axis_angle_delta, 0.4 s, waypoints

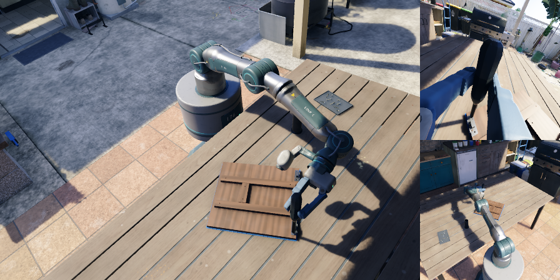R 785 -378 932, -2 -96 -30, -100 2 1, 29. Base. Camera 1053 -800 1770, -57 40 -72, 69 71 -15

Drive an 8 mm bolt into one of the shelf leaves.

position: 0.1 0.0 -0.1; rotation: -0.61 -0.79 -0.06 0.1; gripper: 0.0
